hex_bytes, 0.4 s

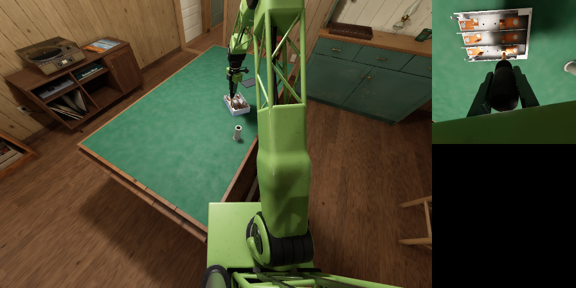R 111 614 885, 1 100 1, 51 0 -86, 37. Base. Head 0 54. Camera 773, 0 81 59, 100 0 0

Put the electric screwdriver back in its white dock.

81B800689800800800FEC800800800800800
